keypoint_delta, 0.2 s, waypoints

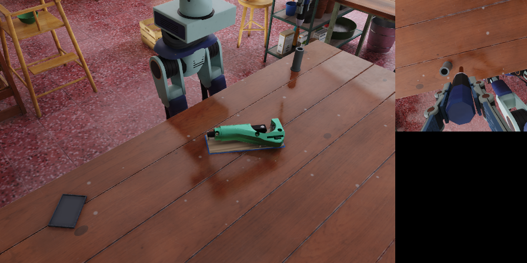R 422 558 1351, -1 100 -1, -73 -1 -68, 31. Base. Camera 880, 0 68 74, 100 0 0

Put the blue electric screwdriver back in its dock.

R527514533479499482525500524 B500500500
